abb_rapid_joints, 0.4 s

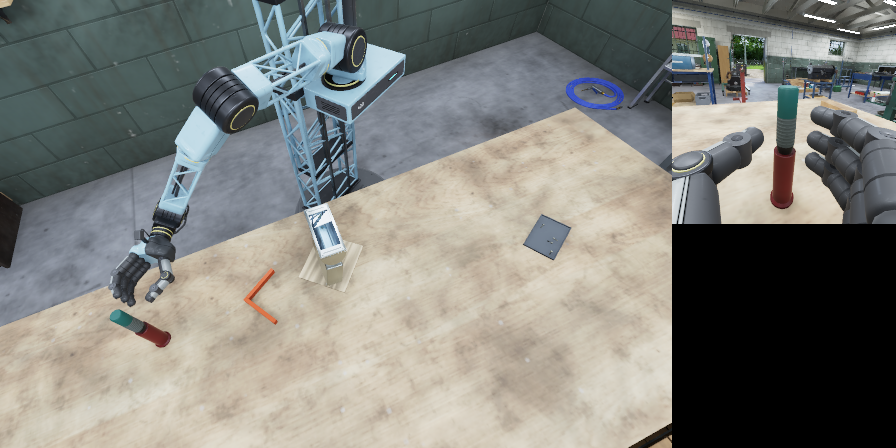R joints 82 73 -31 83 146 86 -51, 67 -945 177, 60 -80 -1, -80 -60 0, 49, tips 0 -35 175, 30 38 178, 0 37 177, -30 38 178. Torso joints 527. Base. Camera 770 -830 970, -42 39 -82, 78 62 -10
MoveAbsJ [82.1,72.9,-31.5,83.2,146.2,86.1,-50.9], vmax, fine, tool0;
g_MoveTo 48.7;
Set_thumb [0.0,-35.3,174.7];
Set_index [30.3,37.6,177.8];
Set_middle [0.0,36.7,177.3];
Set_ring [-30.3,37.8,177.8];
Set_torso [527.5];
Set_base [0.0,0.0,0.0];

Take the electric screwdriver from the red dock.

MoveAbsJ [83.5,73.2,-28.2,81.1,145.8,83.3,-52.7], vmax, fine, tool0;
g_MoveTo 58.5;
Set_thumb [0.0,-42.1,175.5];
Set_index [30.3,40.3,177.8];
Set_middle [0.0,39.8,177.7];
Set_ring [-30.3,39.6,178.2];
